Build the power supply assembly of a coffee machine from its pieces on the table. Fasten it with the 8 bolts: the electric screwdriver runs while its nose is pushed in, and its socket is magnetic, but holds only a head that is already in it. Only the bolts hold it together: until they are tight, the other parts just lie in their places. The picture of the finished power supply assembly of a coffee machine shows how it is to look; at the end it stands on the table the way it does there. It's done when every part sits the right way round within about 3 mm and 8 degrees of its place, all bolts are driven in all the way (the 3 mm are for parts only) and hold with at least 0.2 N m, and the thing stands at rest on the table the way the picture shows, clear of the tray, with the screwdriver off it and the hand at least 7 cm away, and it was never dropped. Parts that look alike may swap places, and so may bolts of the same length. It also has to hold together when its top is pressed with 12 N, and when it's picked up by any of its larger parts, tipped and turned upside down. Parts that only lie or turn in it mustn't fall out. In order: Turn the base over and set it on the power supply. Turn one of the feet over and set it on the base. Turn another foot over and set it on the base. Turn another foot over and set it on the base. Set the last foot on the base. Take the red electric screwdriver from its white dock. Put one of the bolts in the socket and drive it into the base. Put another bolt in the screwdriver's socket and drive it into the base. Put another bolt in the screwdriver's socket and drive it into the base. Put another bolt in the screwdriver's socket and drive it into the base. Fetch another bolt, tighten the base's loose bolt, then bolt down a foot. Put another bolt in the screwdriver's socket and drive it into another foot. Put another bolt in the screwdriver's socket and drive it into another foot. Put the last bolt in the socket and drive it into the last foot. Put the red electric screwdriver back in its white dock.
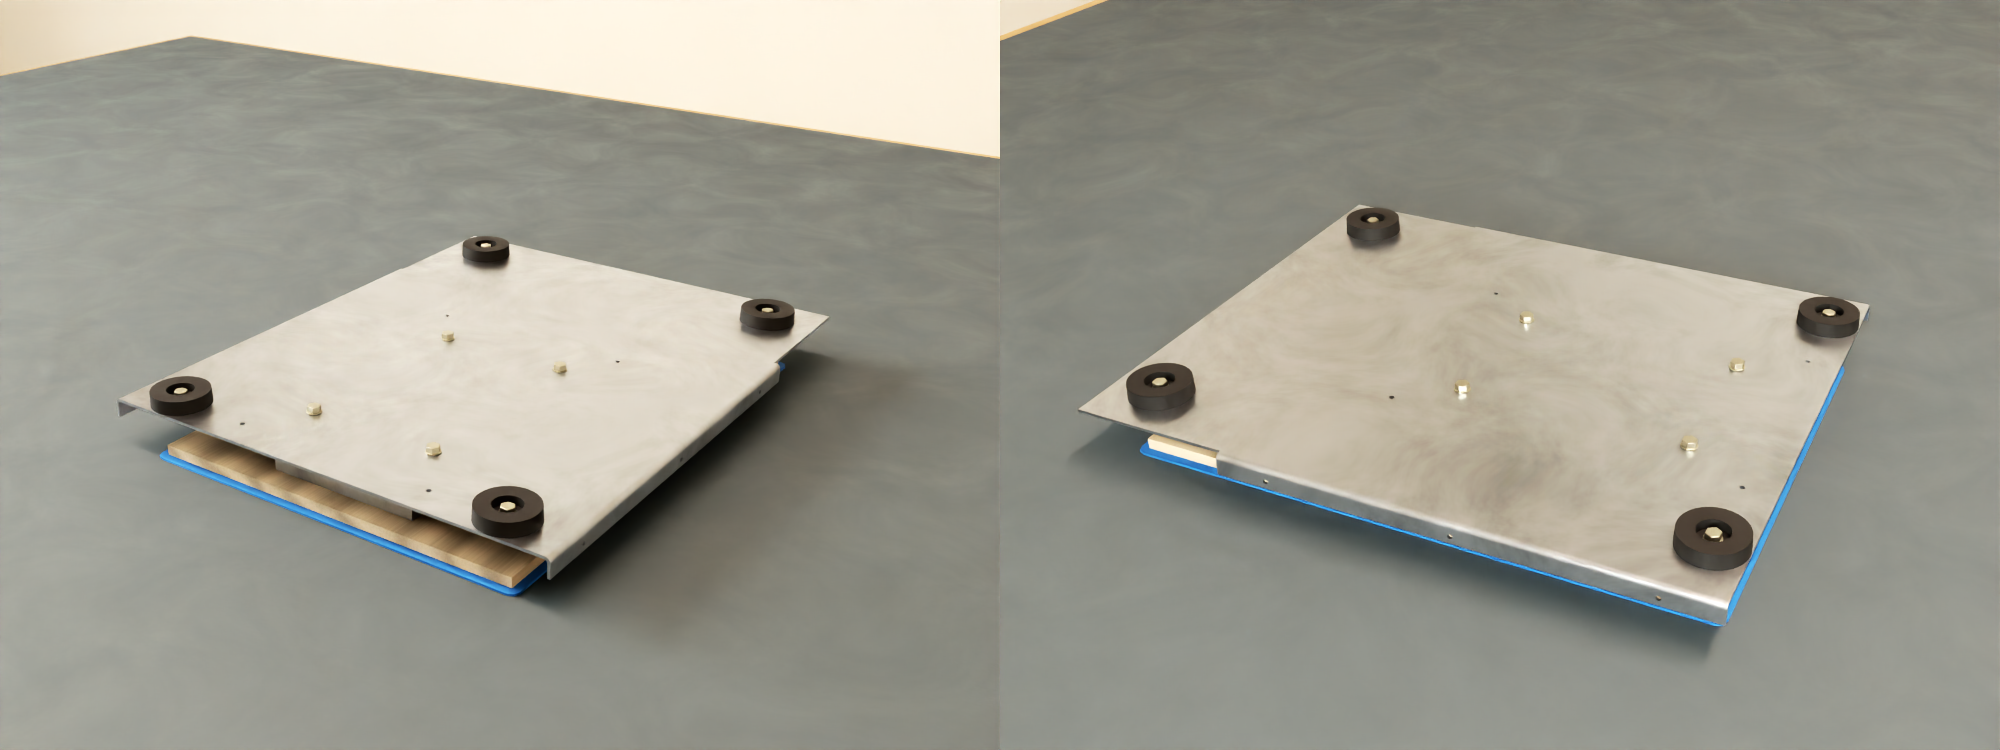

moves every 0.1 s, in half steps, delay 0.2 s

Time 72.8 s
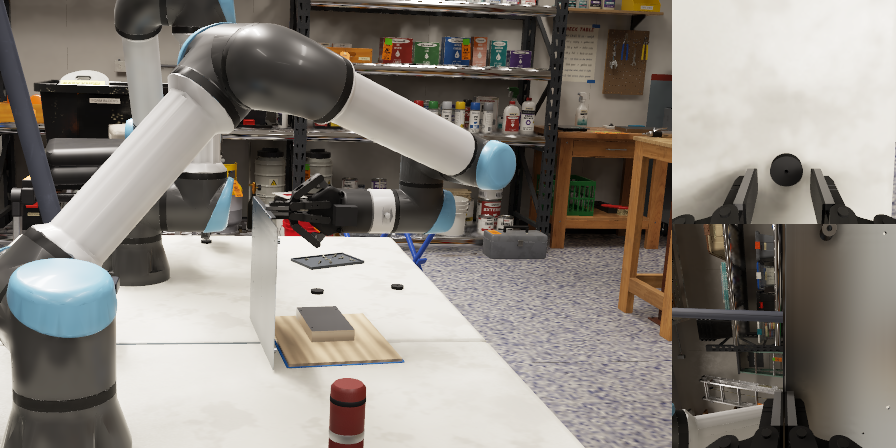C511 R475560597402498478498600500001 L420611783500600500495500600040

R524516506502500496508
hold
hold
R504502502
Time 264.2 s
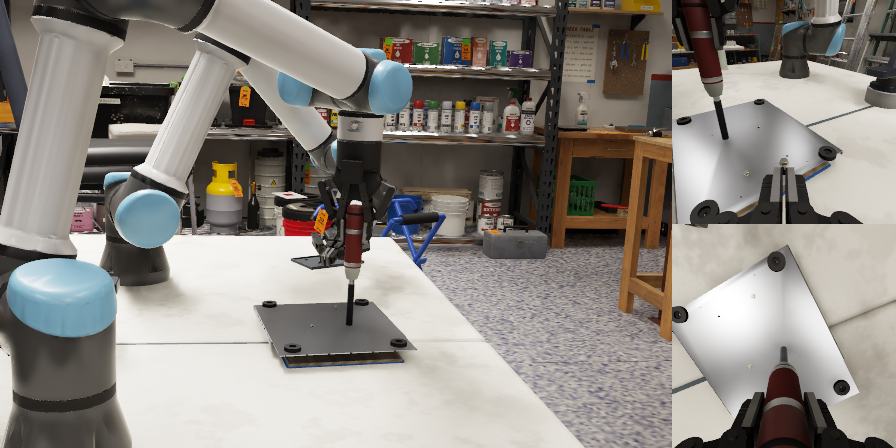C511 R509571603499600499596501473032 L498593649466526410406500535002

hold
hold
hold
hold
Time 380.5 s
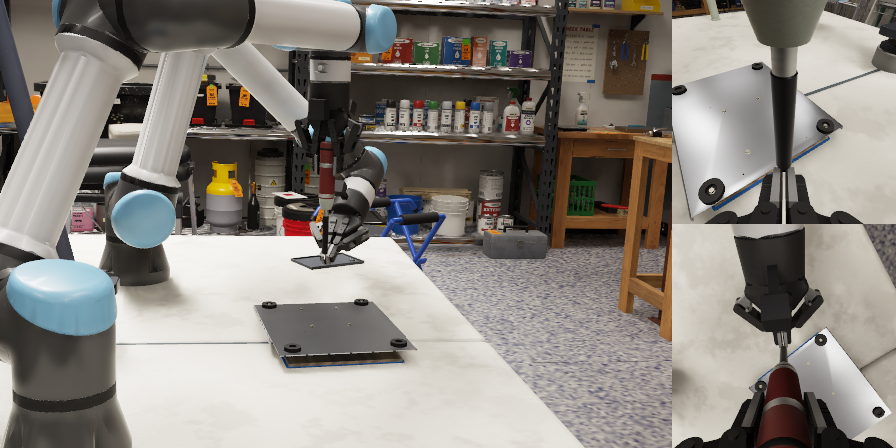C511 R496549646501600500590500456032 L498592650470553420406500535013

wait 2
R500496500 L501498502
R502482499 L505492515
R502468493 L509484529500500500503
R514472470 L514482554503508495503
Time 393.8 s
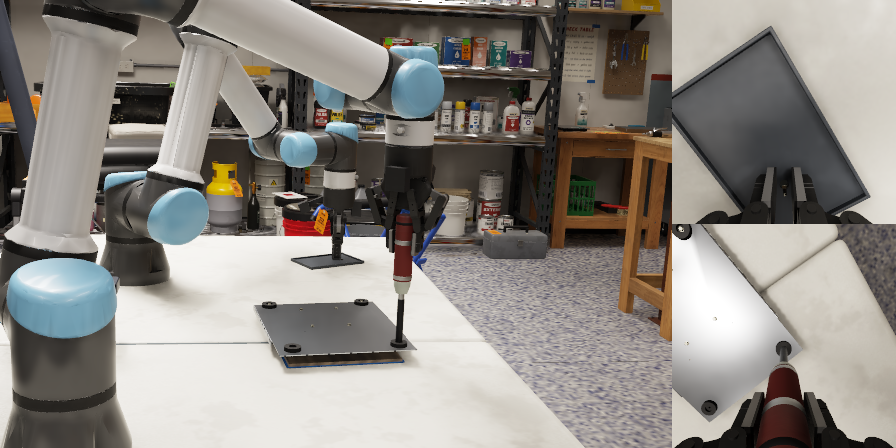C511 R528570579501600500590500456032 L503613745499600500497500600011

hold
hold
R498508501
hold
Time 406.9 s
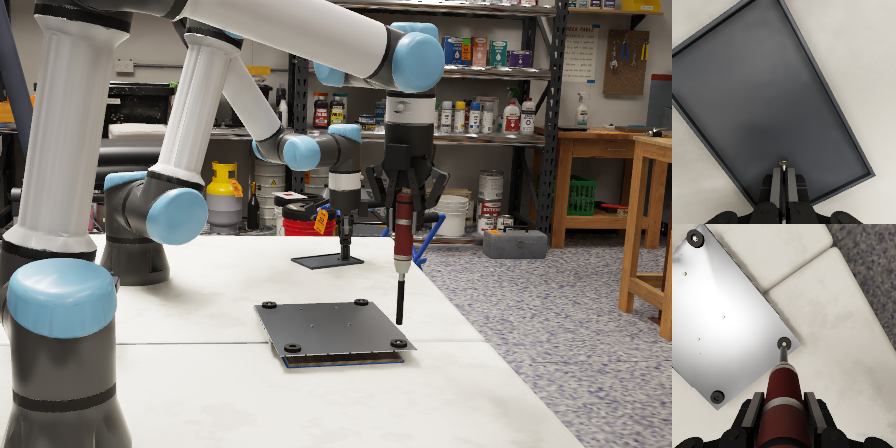C511 R527561580500600501590500456032 L509613746504600500496500600002

R466476580500488500500 L493448461489488515500
R465474582502486499500 L490468424479478528500
R464476584503486500500 L488482400475472535500
R462474588501486502500 L486488391470468539500
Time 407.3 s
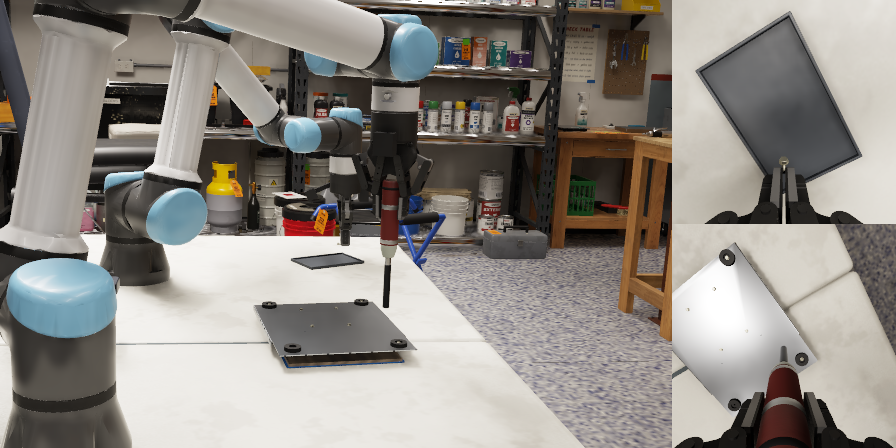C511 R522557593501600500593499463032 L508603742501600497492503600002

R464476587500486500500 L487492393470468539500
R465474588500486500500 L488492391470470539500
R465472588501486502500 L488492391469468540500
R464474587501486502500 L488490391469468540500
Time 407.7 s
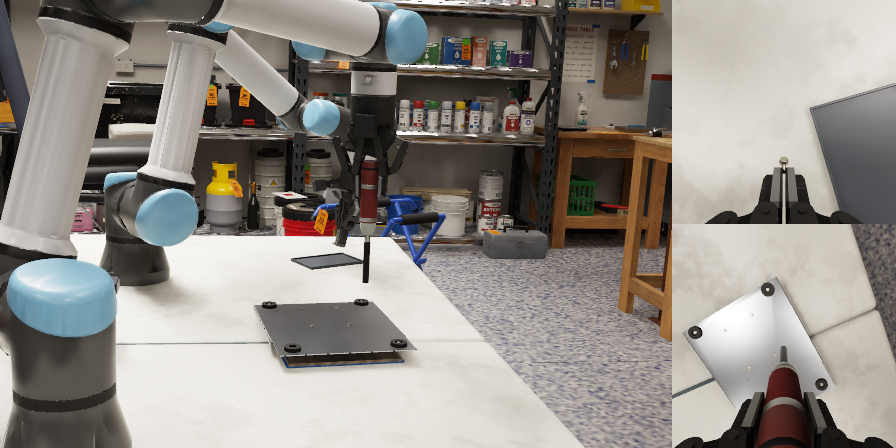C511 R514552612501600500596499473032 L505600720478595477467515593002

R464474587503486500500 L488490391467468539500
R464476584501486502500 L488492391469468537500
R466478580501488502500 L489492389470466539500
R471482567500490500500 L490490393470468539500
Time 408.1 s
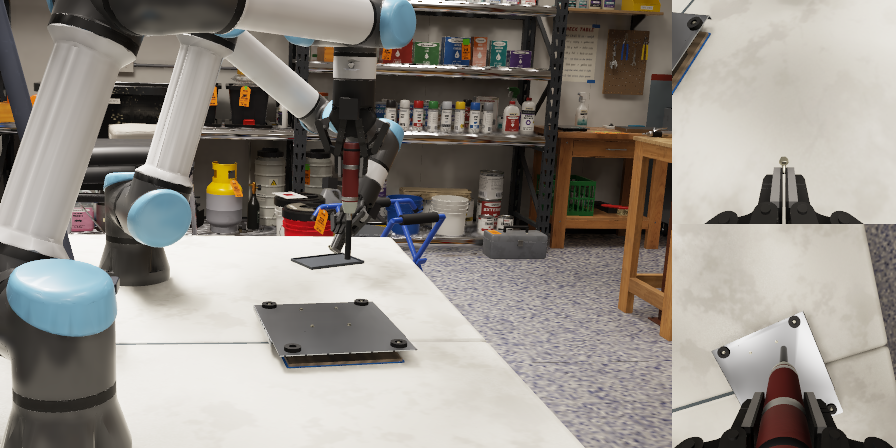C511 R506547631501600501599499483032 L502598697461579452442520579002

R481496545502492499500 L491490394469468537500
R490514522 L491490394470466539500
R498516507 L492488402473468536500
R498508501501500502500 L493490406473470533500
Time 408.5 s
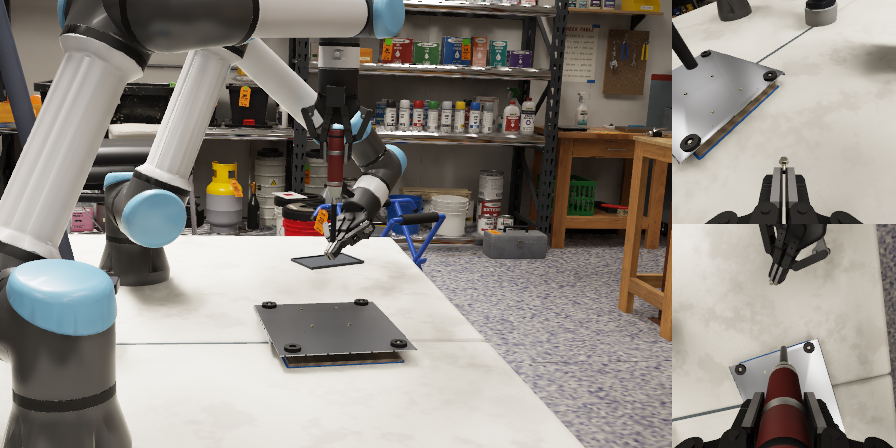C511 R500543645501600500600499491032 L500596673457554428421515559002

L494492423477474528500
L497496444483480520500
L500498469491488511500
L500500487
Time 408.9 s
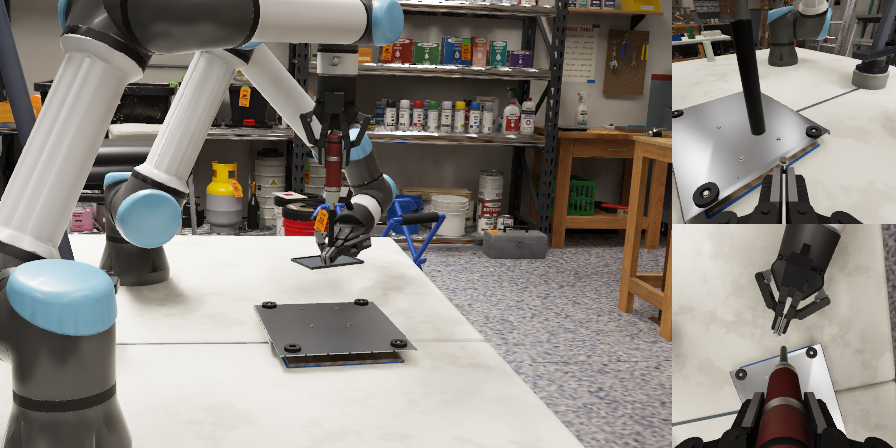C511 R499546646500600501600500492032 L498594653463530412408503540002

hold
hold
hold
hold
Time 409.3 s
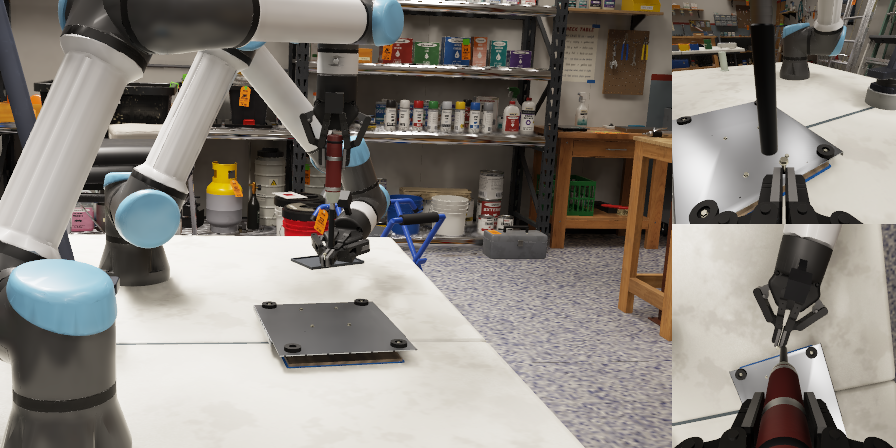C511 R499546646500600501600500492032 L498594649466525409406500535002

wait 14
R497500500
R493502501
R489506499500502500500
R490508498
R492506497
R493506498500502500500
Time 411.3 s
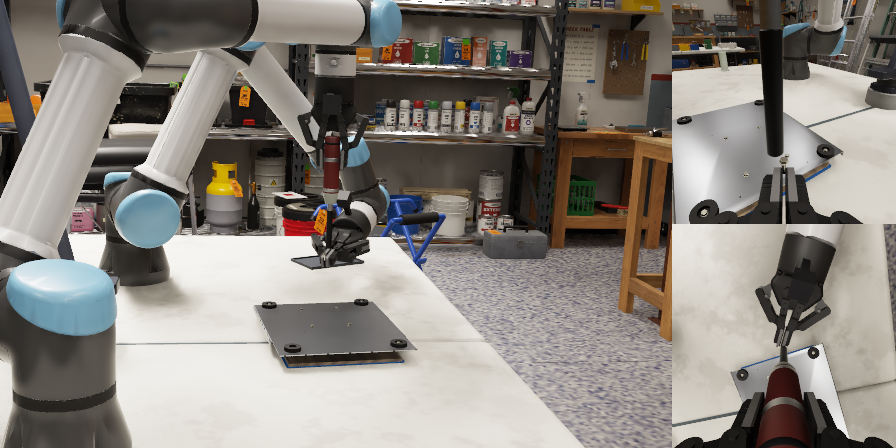C511 R498547646500600501600500491032 L498594649466525409406500535002

R496504501 L500498500
R500506500
R500504500
R500502500
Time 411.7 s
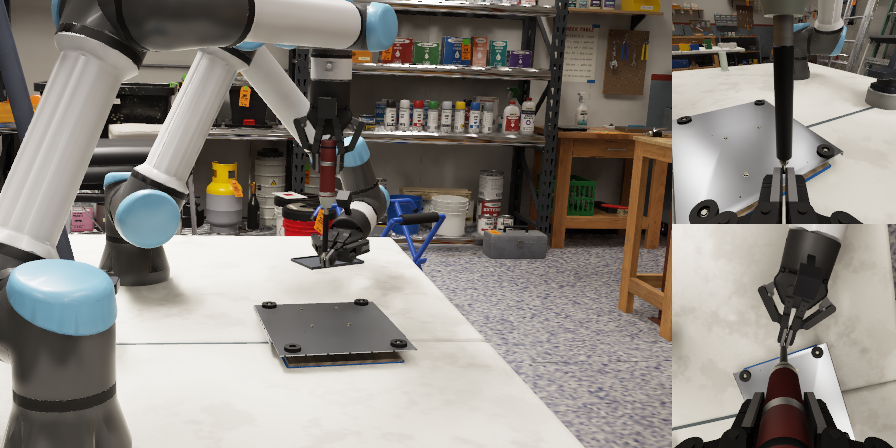C511 R496548646500600501599500490032 L498593649466525409406500535002

R499502498
L500500500
R500502497 L500500500498500501500
R504500499
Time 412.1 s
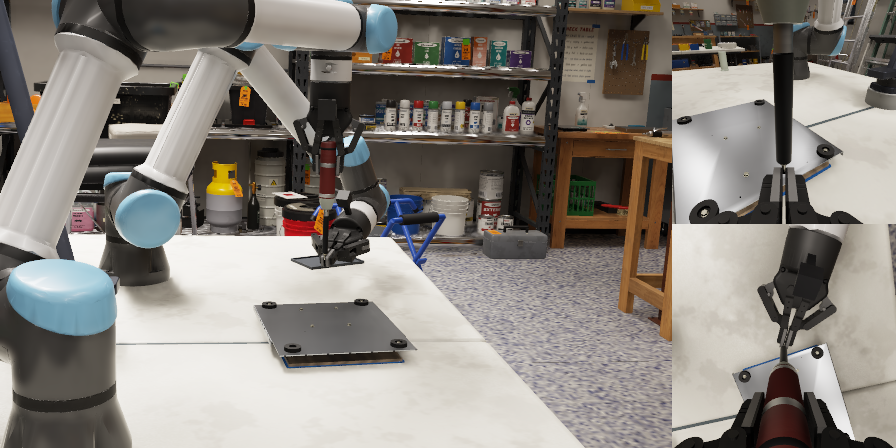C511 R496549646500600501599500490032 L498593649466525409406500535002

R504500502
R501500504
R498500504
R497500503
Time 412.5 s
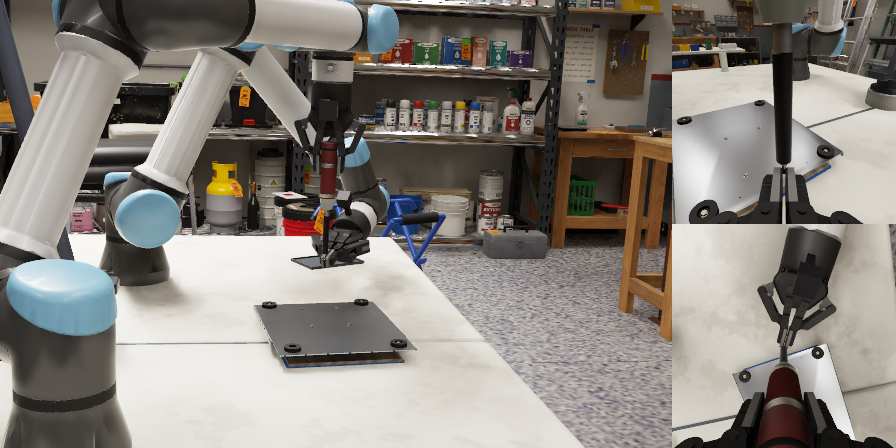C511 R497549646499600502599501490032 L498594649466525409406500535002

R497500500 L500498500
R496500498
hold
R502502499
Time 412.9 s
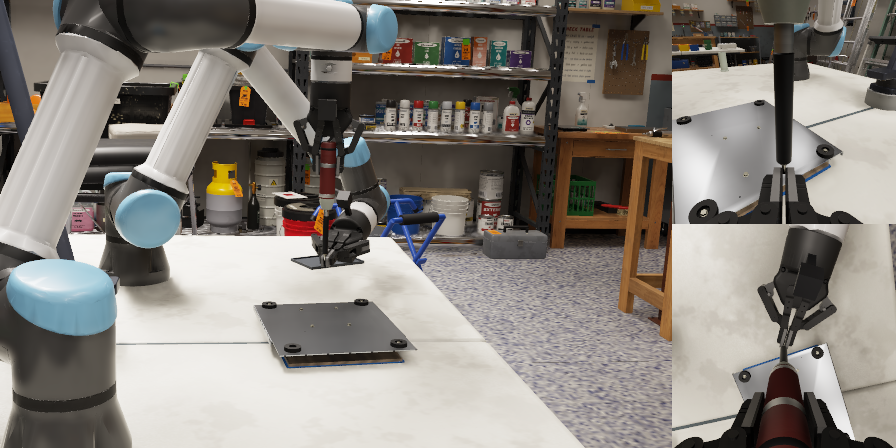C511 R496549646500600501599500490032 L498594649466525409406500535002

hold
hold
hold
hold
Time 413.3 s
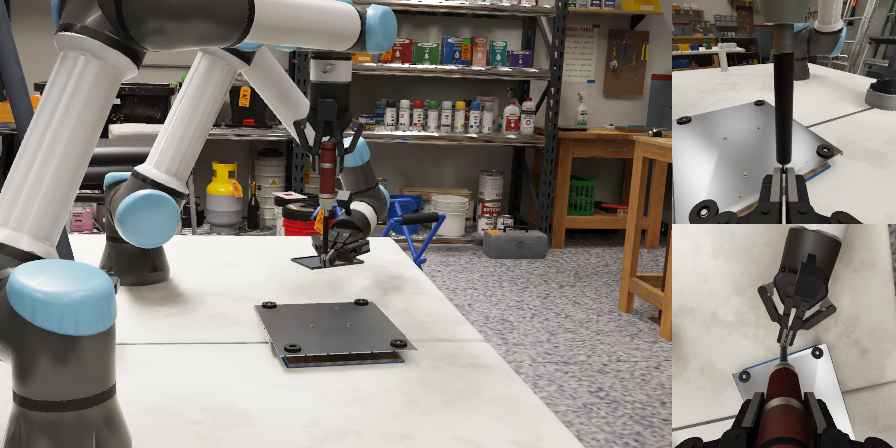C511 R496549646500600501599500490032 L498594649466525409406500535002

hold
R500502500
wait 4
R500498500
R500496500500496500500
R500496500500488500500
R500496500500484500500
R500498500
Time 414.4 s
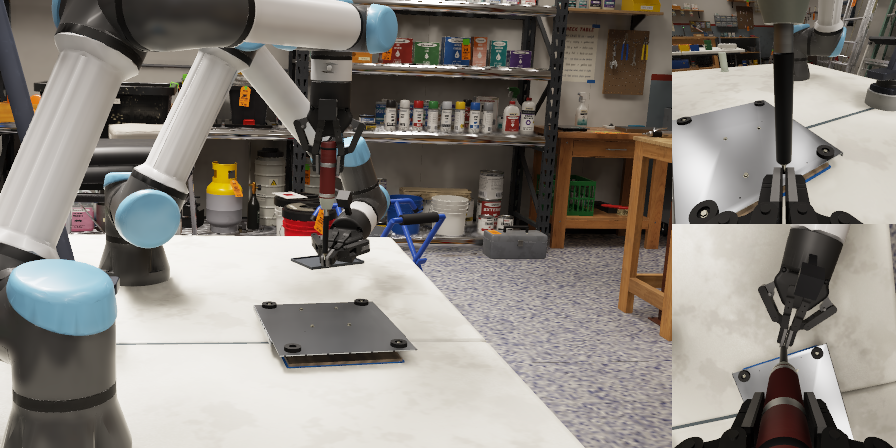C511 R496549646500600501600500492032 L498593649466525409406500535002

R500500500
R500502500
R502502499
R503500500
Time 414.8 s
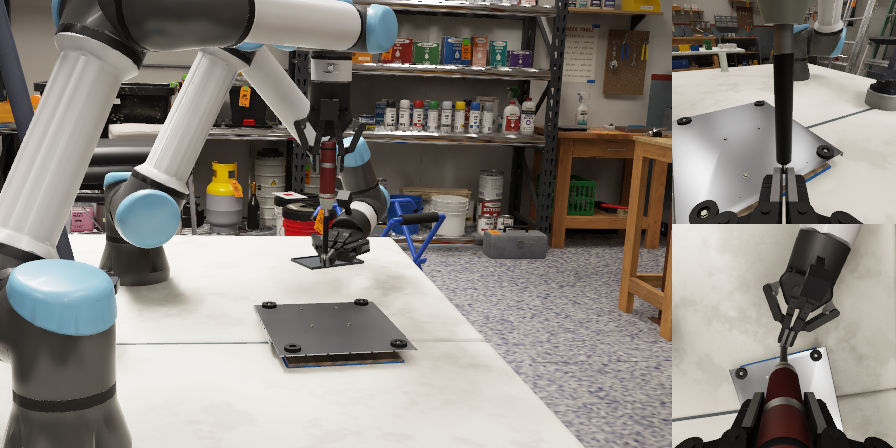C511 R496549646500600501600500498032 L498593649466525409406500535002

R503498503
R498500504500498500500
hold
R496498501
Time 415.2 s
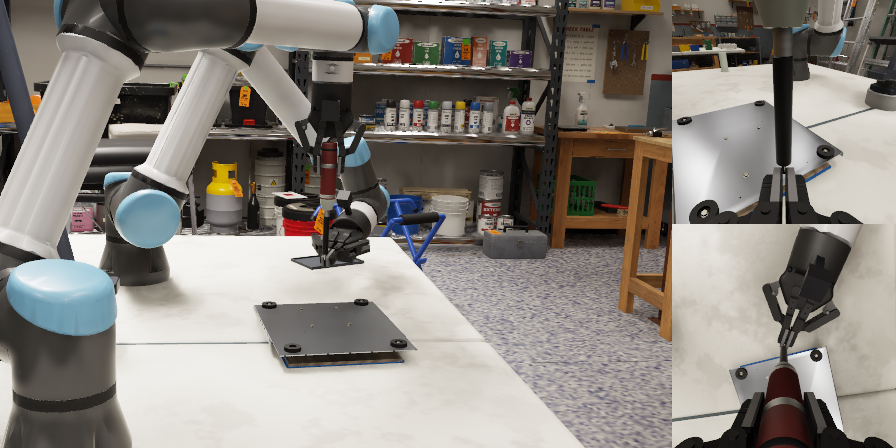C511 R497549646500600501600500498032 L498593649466525409406500535002

R496498498
R499498496
R502500496
R503500497
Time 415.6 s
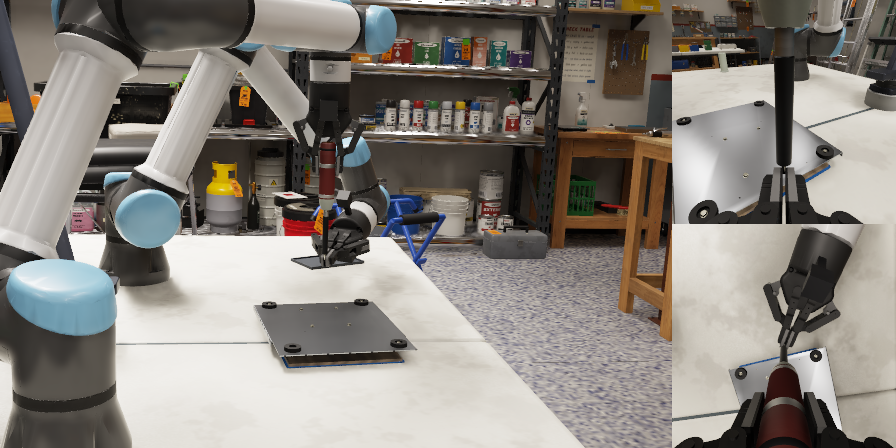C511 R496549646501600501600499499032 L497593649466524409406500535002

R503500500
R501500502
R498500501
R498500501
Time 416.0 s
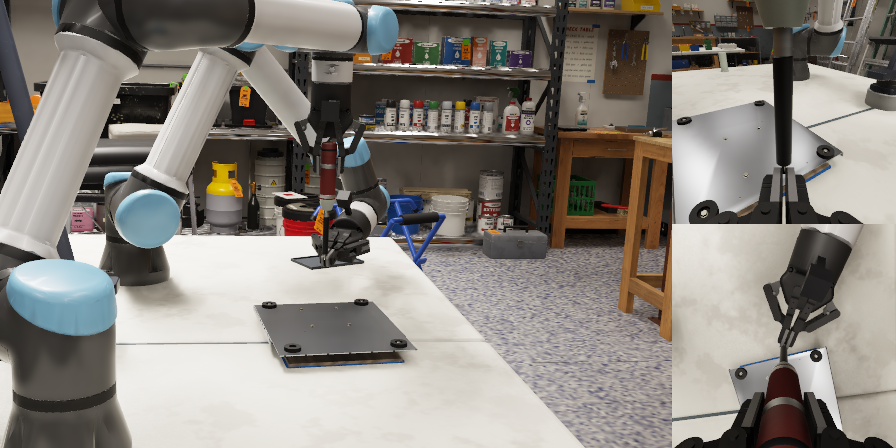C511 R497549646500600502600500499032 L498593649466525409406500535002

hold
hold
hold
hold
hold
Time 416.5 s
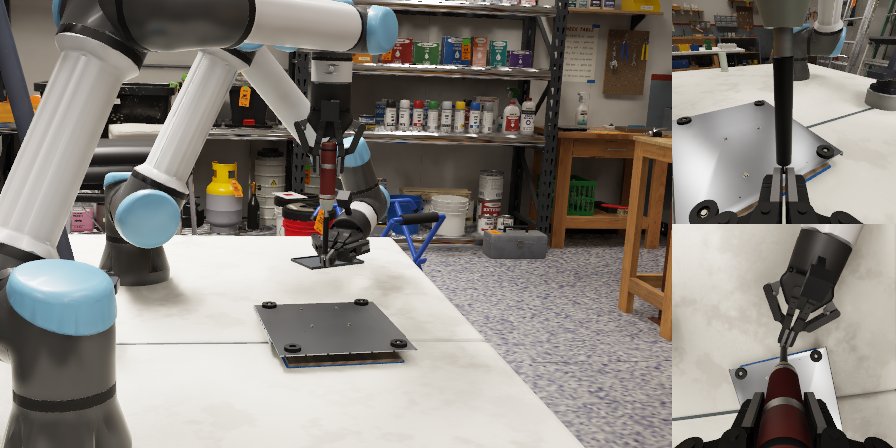C511 R497549646500600501600500499032 L498593649466525409406500535002

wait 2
L500500500500500500514
L500500500500500500506
hold
R500498500
hold
R499486498 L503498510
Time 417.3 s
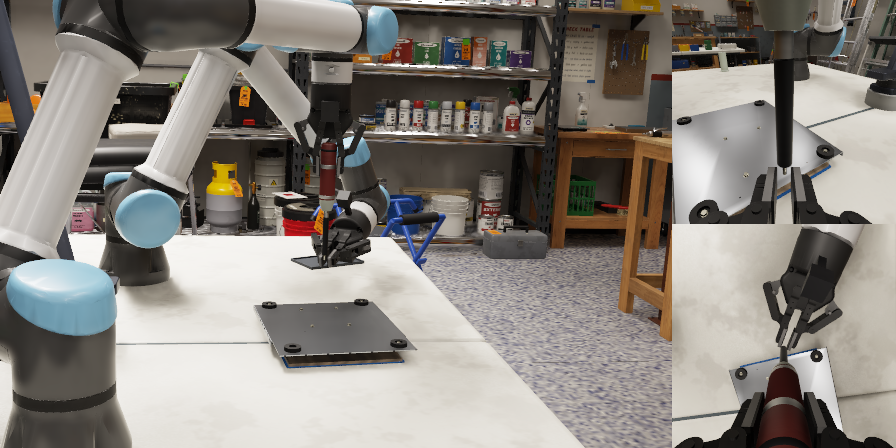C511 R497550646500600501600500499032 L498593649466525409406500535012

R499468498 L509492526500500500528
R496468477 L511484546506500498500
R492488441 L508476564515500495500
R488504415 L501468578526500491500
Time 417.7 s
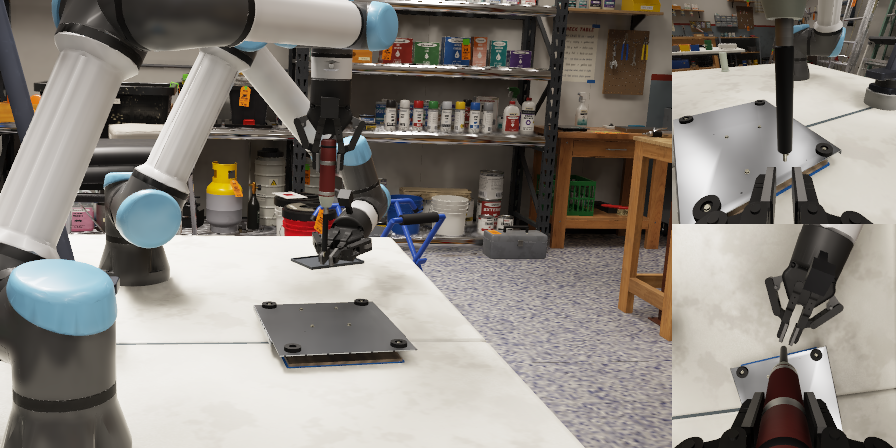C511 R496547646500600502600500499032 L499593652466525409406500535017

R486512407 L489464583536502487500
R486516404 L484460585544502483500
R485520402 L484458585547502484500
R486520401 L487460583545500485500
